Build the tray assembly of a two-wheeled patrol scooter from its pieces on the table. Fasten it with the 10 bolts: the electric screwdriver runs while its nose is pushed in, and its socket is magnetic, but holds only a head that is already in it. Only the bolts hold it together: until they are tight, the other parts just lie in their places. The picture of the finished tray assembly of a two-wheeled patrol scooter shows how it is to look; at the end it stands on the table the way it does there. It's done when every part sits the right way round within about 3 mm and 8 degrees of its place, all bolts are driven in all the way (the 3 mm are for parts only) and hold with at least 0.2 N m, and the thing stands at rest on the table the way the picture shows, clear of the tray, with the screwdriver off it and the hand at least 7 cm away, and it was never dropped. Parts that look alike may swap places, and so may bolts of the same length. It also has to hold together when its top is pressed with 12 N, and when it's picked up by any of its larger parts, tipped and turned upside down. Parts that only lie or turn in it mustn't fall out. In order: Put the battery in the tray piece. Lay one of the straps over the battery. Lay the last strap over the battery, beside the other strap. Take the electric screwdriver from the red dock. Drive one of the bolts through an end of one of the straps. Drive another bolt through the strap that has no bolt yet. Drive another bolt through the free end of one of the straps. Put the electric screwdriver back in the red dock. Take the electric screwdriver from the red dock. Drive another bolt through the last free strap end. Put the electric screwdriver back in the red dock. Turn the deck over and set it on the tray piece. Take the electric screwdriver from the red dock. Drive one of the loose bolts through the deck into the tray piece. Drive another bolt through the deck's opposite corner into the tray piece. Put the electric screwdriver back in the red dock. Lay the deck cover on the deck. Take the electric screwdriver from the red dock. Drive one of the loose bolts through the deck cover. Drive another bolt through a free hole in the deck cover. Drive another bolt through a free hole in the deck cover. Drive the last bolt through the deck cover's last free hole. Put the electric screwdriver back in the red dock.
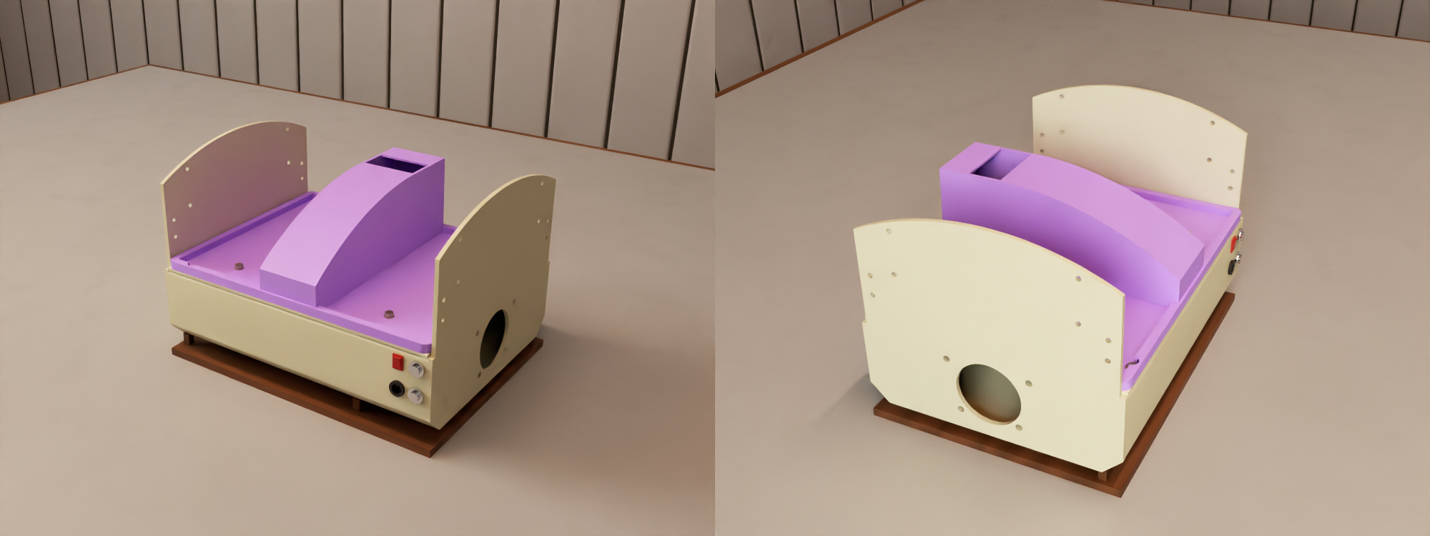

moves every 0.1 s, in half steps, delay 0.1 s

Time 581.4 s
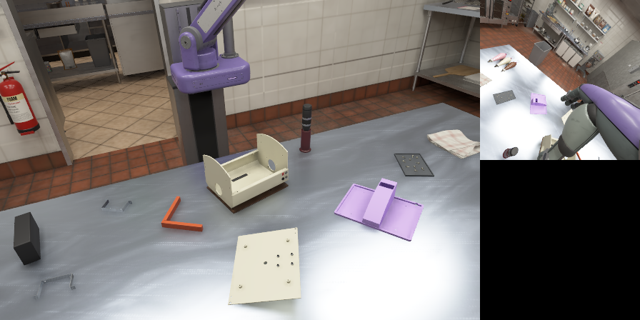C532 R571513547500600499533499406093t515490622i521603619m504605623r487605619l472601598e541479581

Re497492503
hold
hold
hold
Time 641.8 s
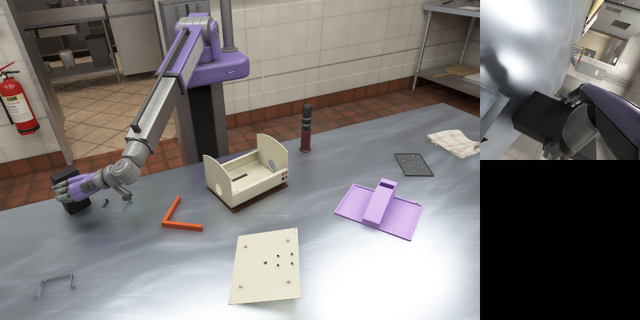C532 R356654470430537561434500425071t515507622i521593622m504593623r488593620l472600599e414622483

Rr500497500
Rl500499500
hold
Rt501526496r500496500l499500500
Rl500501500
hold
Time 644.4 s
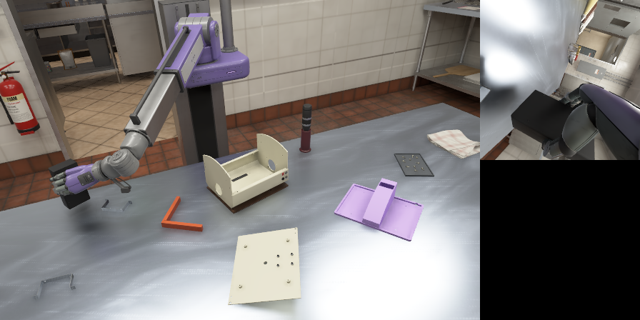C532 R358646470432540561433499426071t517507622i522593622m504592623r488592619l472596602e416613484

R544480506490502491500i499487502l500499501
R561472507485502488500
R579464509482504485500
R595460512479504482500
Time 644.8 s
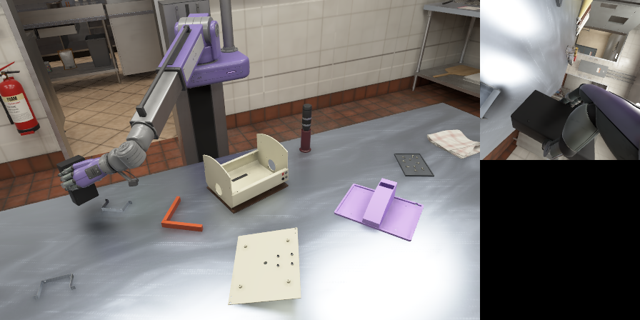C532 R368642470435549558432498426071t516507622i521592622m504592623r488592619l472595602e425605488

R602458514476504481500t496527496
R608458514474504479500
R611458515473506477500
R610458518475506475500
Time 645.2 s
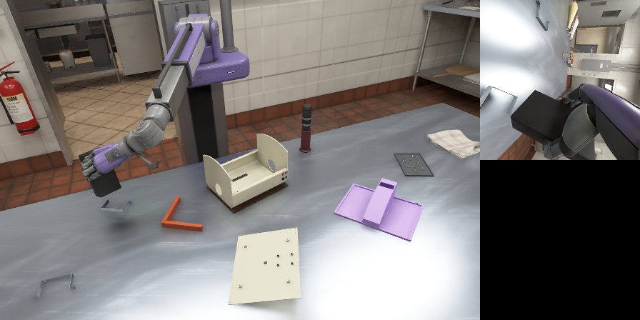C532 R389635472445567550430495429071t515506622i521592622m504592623r488592619l472595602e439593495

R605456517475506477500i500489502
R605458517475506477500t498527496
R608458518473504477500
R606458519475504477500
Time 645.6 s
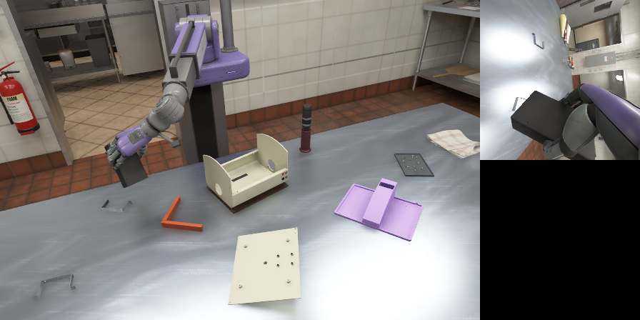C532 R411628475458583538427494432071t514506622i522592622m504592623r488592619l472595602e452581504

R606458519475506477500
R605460517475506477500
R604464520475504477500
R599464519476504479500t499527496r500495501
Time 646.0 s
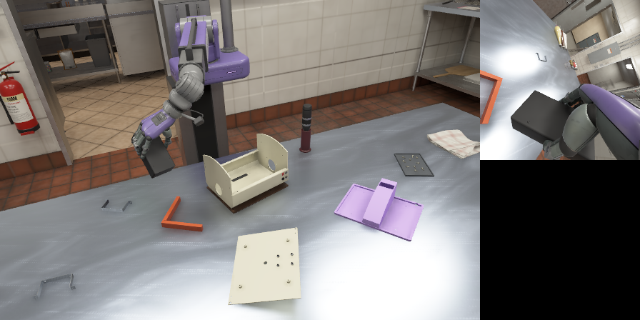C532 R433621478473593523424494435071t514506622i522592622m504592623r488592619l472595602e465571514

R589466518478504480500
R579470513481504481500
R568476513484504484500r500496500
R563480510485502486500t500527496r500497500
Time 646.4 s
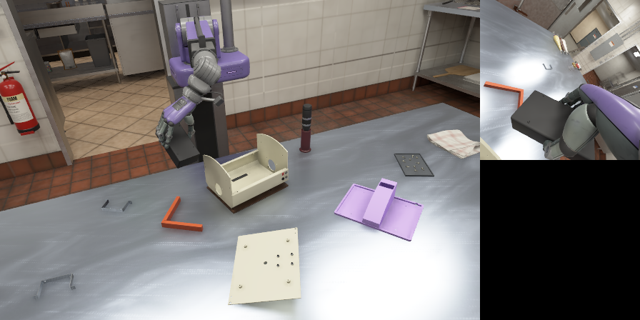C532 R451616480486599509422494438071t514506622i522592622m504592623r488592620l472595602e474566522

R559486512485502486500
R557492512485502486500r500496500
R555498513487502486500
R551502512487502487500i499489501
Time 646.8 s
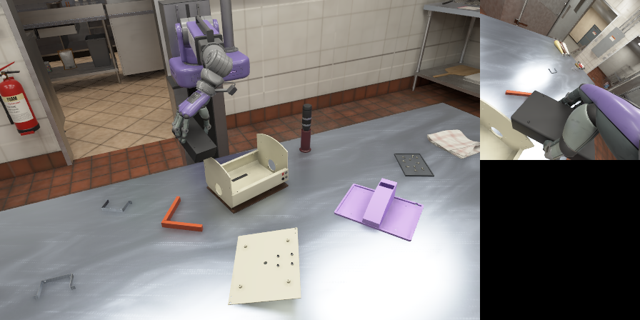C532 R464614482495600499420495440071t514506622i522592622m504592623r488592619l472595602e480565528

R548504511488502489500r500495501
R544504511488502489500
R544506511488502489500l500499501
R542510511490502489500t501527496r500496500
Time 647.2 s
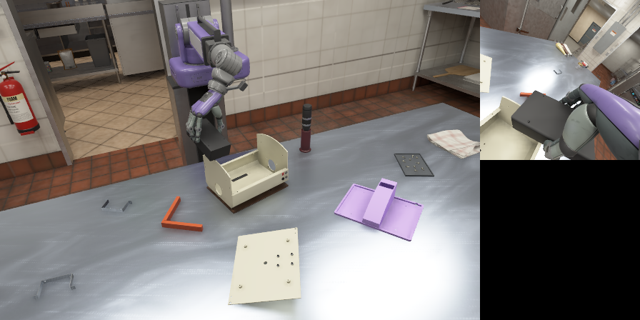C532 R474615484502599490419496441071t514507622i521592622m504592623r488592620l472595602e485567533

R539514510490502491500
R537520509491502492500
R532526508491502492500
R530528509491500492500r500495501
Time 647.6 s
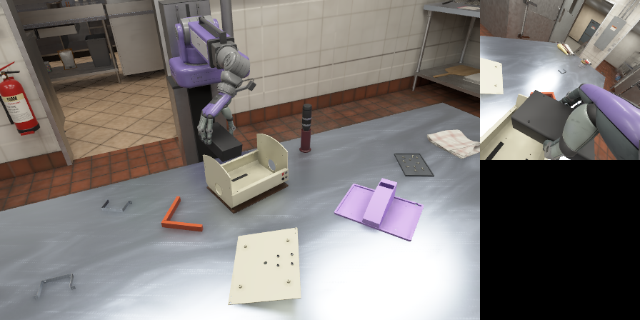C532 R482620485508598483418497443071t514507622i521592622m504592623r487592619l472594602e490571536

R529532509493500492500
R533534510493502492500
R535540511490502491500r500497500
R540546512488502489500
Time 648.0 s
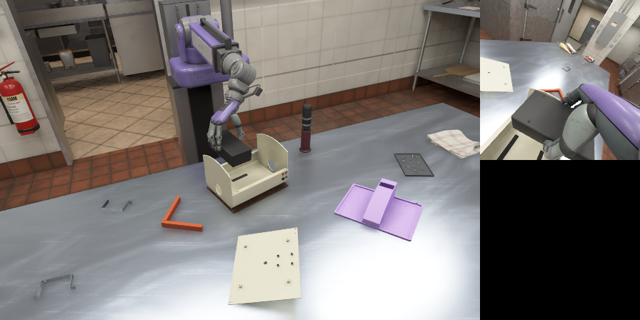C532 R489627486513597478417498444071t514507622i521592622m504592623r487592620l472594602e494578540

R544550511488502489500
R541548509490502491500r501496500
R532536508493500492500
R520522508494500494500r501495501
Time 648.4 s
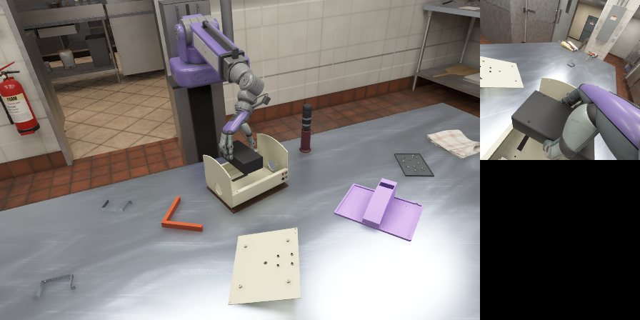C532 R498638488519594470417499445071t514507622i521592622m504592623r487592619l472594602e499588543

R508506506
hold
Rr500497500
hold
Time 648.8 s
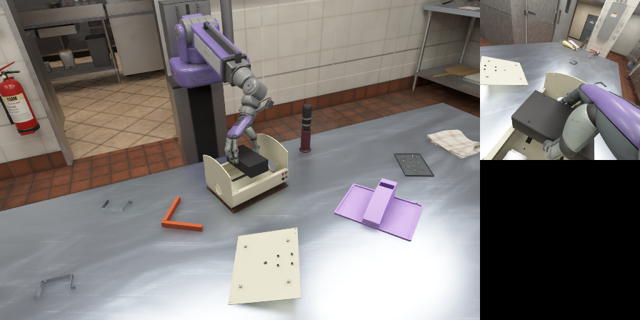C532 R500640488521593468417500445071t514507622i521592622m504592623r487593620l472594602e499589544

hold
Rr500496500
hold
hold
Rt502527496r500495501l499499500
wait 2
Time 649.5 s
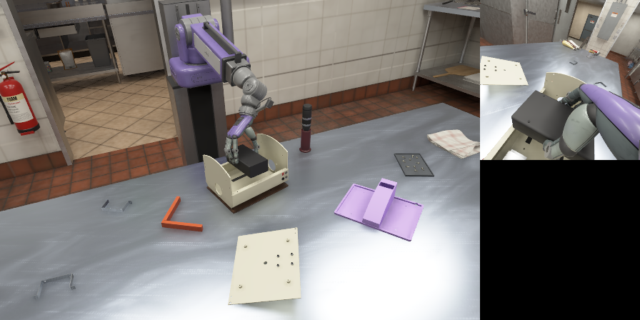C532 R500640488521593468417500445071t515507622i521592622m504592623r487592620l471594602e499589544

Rt501527496r501497500
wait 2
Rr500496500l500499500
hold
Rl500501500
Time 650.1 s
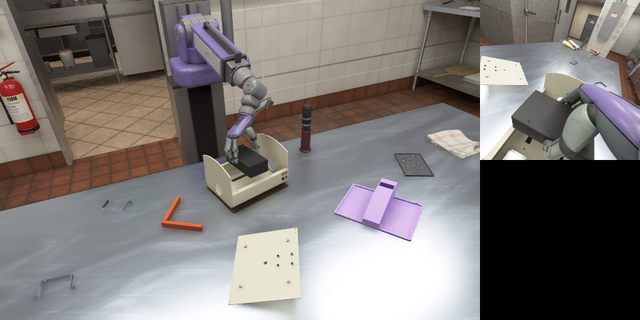C532 R500640488521593468417500445071t515507622i521592622m504592623r487592619l471594602e499589544

Rr500495501l500504498
hold
Ri501490501l501500500
Rr501496500
hold
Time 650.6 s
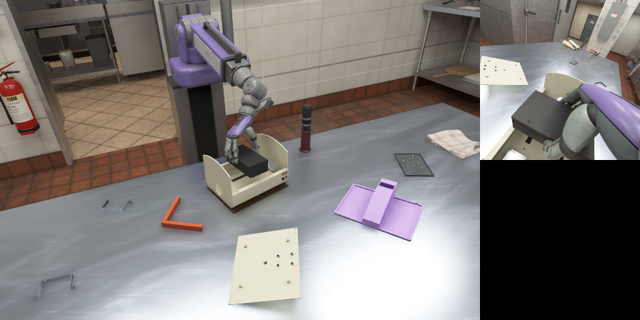C532 R500640488521593468417500445071t514507622i521592622m504592623r487592620l472596601e499589544

Rl500499501
hold
Rr500495501
Rl500499501
hold
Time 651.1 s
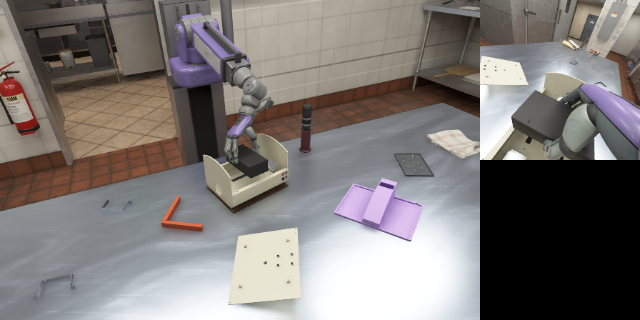C532 R500640488521593468417500445071t514507622i521592622m504592623r487593620l472595602e499589544

Rr500496500
hold
hold
Rr500495501
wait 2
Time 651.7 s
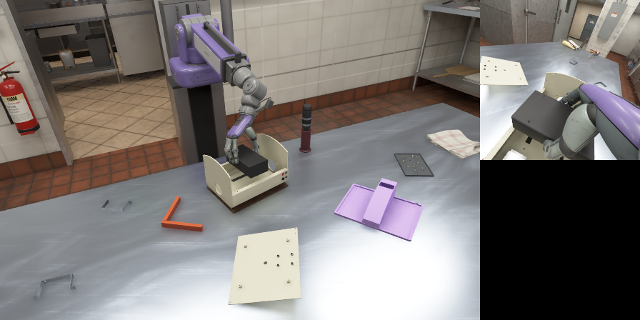C532 R500640488521593468417500445071t514507622i521592622m504592623r487593620l472595602e499589544

Rr500496500
Rr500497500
hold
Ri500490502r500496500
Rm501492500
Rt502526496r500495501
hold
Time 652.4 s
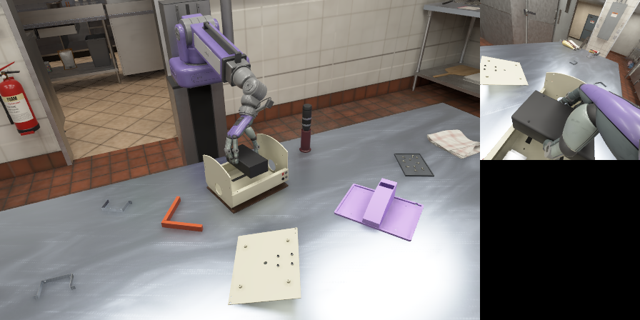C532 R500640488521593468417500445071t514507622i521593622m504592623r487593619l472595602e499589544

hold
Rr501497500
hold
Ri499490501
Rr500496500l499499501
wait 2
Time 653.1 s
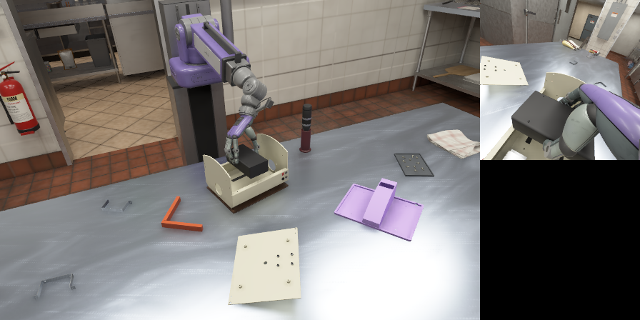C532 R500640488521593468417500445071t515507622i521592622m504592623r487592620l472594602e499589544

Rr500495501
Rt501527496
Rl500499500
Rr501497500
Rl500501500
Rl500504498
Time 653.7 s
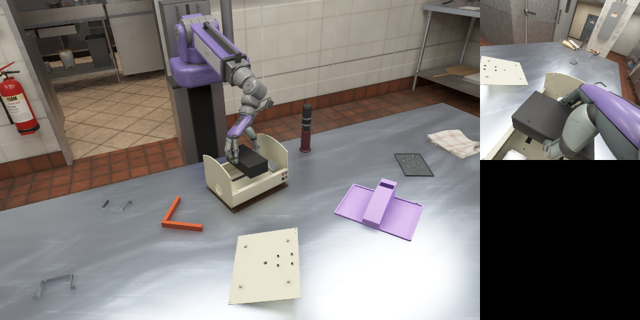C532 R500640488521593468417500445071t515507622i521592622m504592623r487592620l472594602e499589544

hold
Rr500496500l501500500
Ri500490501
hold
Rr501495501l500499501
hold
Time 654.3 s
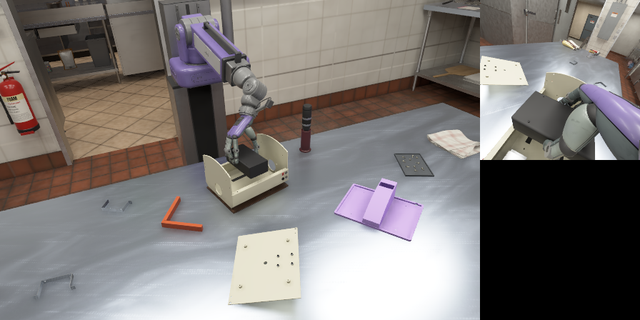C532 R500640488521593468417500445071t514507622i521592622m504592623r487592619l472595602e499589544

hold
R498496501r500496500l500499501
R497500499503500501500r500497500
R496506499507500502500
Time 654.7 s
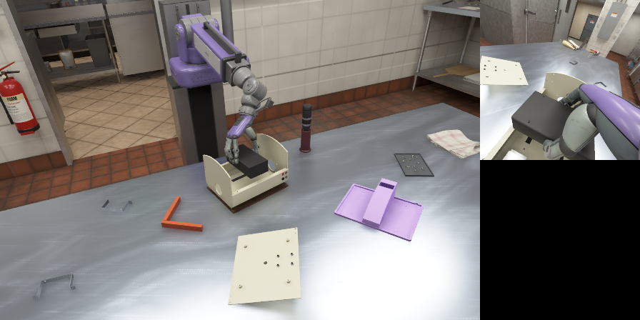C532 R500640488521593469417500445071t514507622i521592622m504592623r487592620l472595602e499589544

R495514497509500501500r500496500
R493518498507500502500
R496520499r501495501
R496522501503500501500t502527496
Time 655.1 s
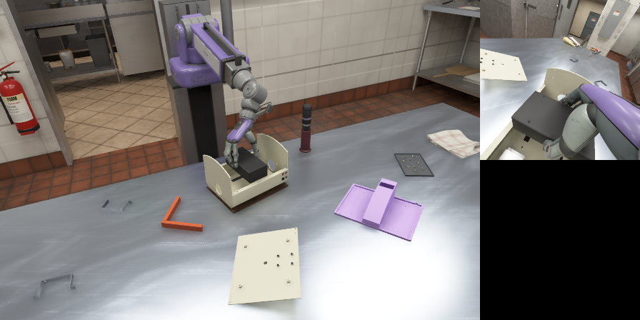C532 R499644487519594473417501445071t514507622i521592622m504592623r487592619l472595602e499592541

R499526503
R498530501r500497500
R499534503l499499501
R499534503
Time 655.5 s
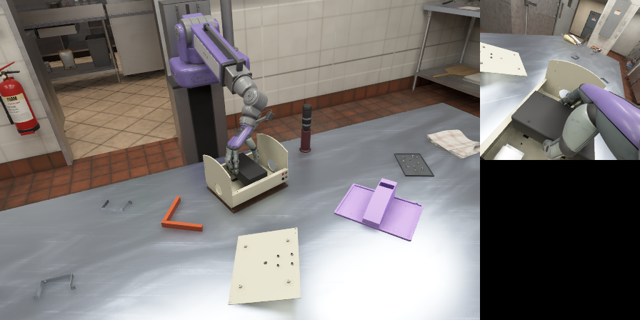C532 R500651487519595474417502445071t515507622i521592622m504592623r487592620l472594602e500597540

R499528503r500496500
R498518501
R498506501i500491501l500499500
Rt501527496r501495501
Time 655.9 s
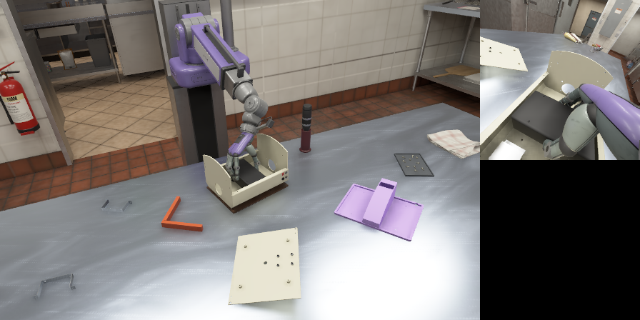C532 R500657487519595474417502445071t515507622i521593622m504592623r487592619l472594602e500601540

Rl501500500
Ri500490501l500504498
Rm500492499r500496500
Rr500497500l500501499
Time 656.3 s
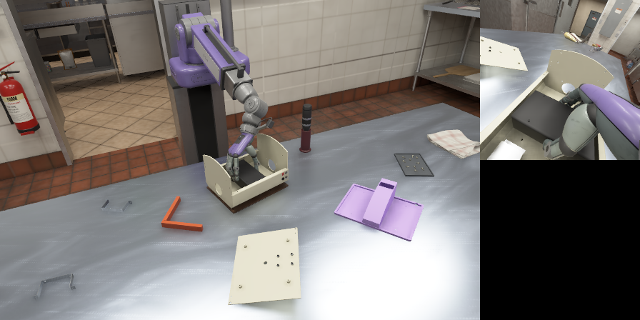C532 R500657488519595474417502445071t515507622i521593622m504593623r487592620l472597601e500601540

Rl500503499
Rt501526496m500492500r501495500l500504498
hold
Rl500501500
Rr500494501
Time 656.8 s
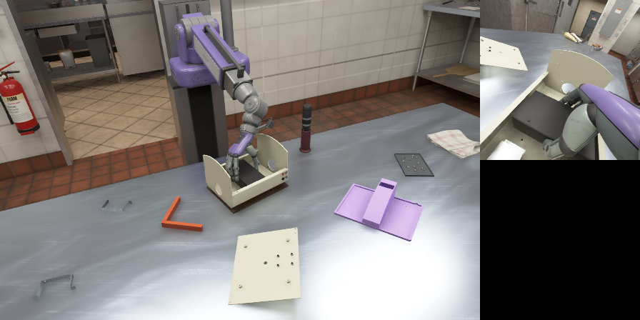C532 R500657488519595474417502445071t515507622i521593622m504593623r488593619l472601599e500601540

hold
Rl500499501
Rr501495500
Rt500526496r501496500
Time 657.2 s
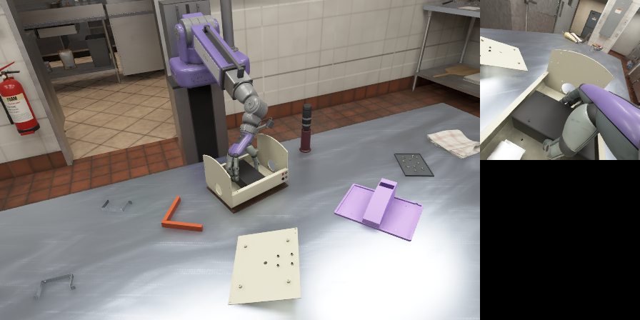C532 R500657488519595474417502445071t515507622i521593622m504593623r487592620l472599600e500601540

Rl500499501
Rr501495501
hold
Rl500499501
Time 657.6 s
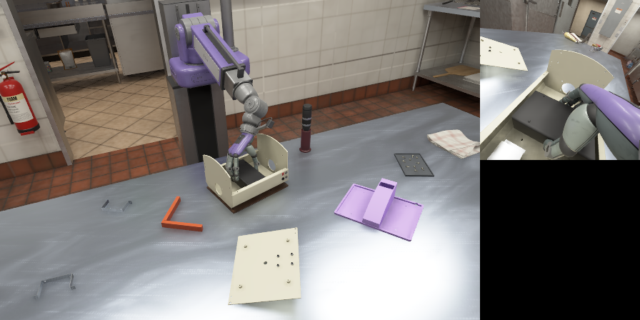C532 R500657488519595474417502445071t514507622i521593622m504593623r488593620l472598600e500601540

Rr500495500
Rr500496500
Rl500499501
Rt502526497r501495501
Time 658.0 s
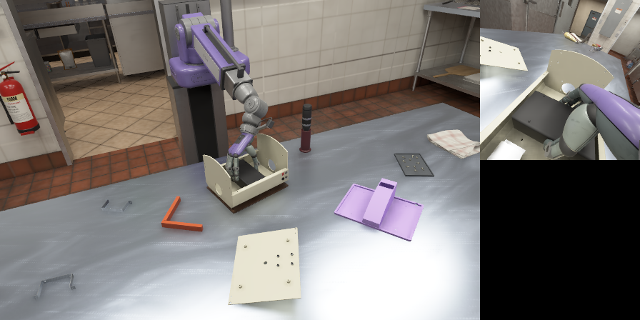C532 R500657488519595474417502445071t514507622i521593622m504593623r487593619l472597601e500601540

hold
Rl500499501
Rt501526496
Rr500496500
Rl500499501
hold
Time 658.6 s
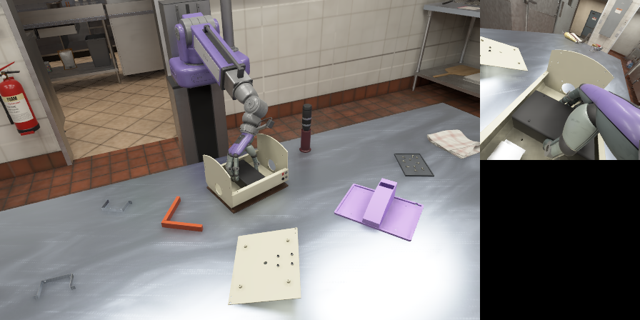C532 R500657488519595474417502445071t515508623i521593622m504593623r487593620l472595602e500601540

Rr500495501
Rl500499501
hold
Rm501491500r501496500
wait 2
Rm500491500r500495501
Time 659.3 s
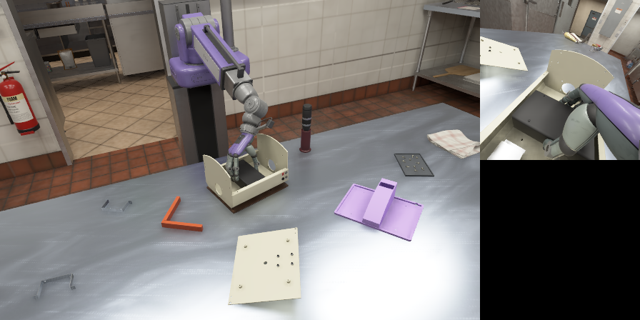C532 R500657488519595474417502445071t515508623i521593622m504593623r487593620l472595602e500601540

hold
hold
Rr501496500
hold
Rl499499501
Rr500495501
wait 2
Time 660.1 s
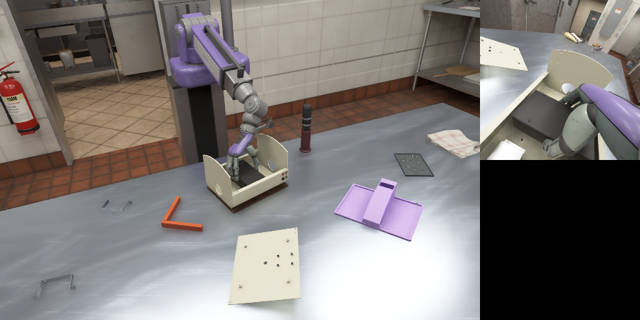C532 R500657488519595474417502445071t515508623i521593622m504593623r487593620l472594602e500601540

Rr501496500
Rr501497500l500499500
hold
Rr500496500l501500500
Rl500504498
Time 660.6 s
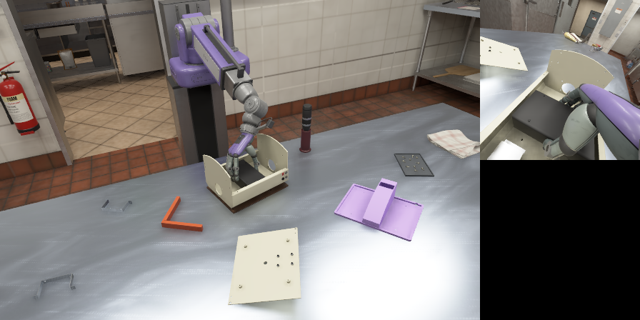C532 R500657488519595474417502445071t515508623i521593622m504593623r487593620l472594602e500601540

Rr500495501
Rt500525496l500501499
Rl500503499
Rr501496500l500503499
hold
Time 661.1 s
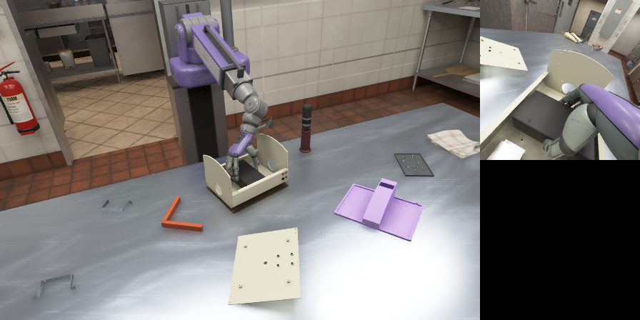C532 R500657488519595474417502445071t514508623i521593622m504593623r487593620l472598600e500601540

hold
Rr500495501l500499500
hold
Rt501525496l500501500
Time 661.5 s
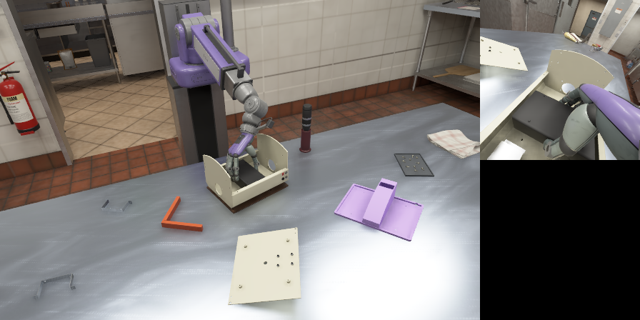C532 R500657488519595474417502445071t514508623i521593622m504593623r487593620l472599600e500601540

Rr501496500
hold
hold
Rr500495501l500499500
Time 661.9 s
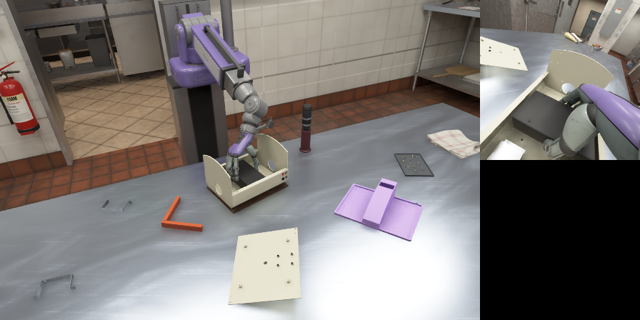C532 R500657488519595474417502445071t514508623i521593622m504593623r488593620l472601599e500601540

Rl500499501
Rl500501500
Rr500496500
Rl499500500
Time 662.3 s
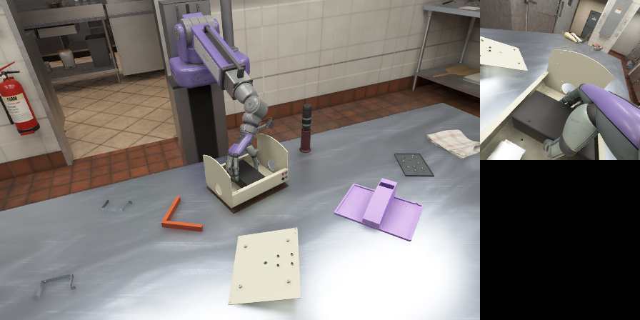C532 R500657488519595474417502445071t514508623i521593622m504593623r487593620l472600599e500601540

Rl500499501
Rr501495501
R499498503498498501500
R499500503496498501500
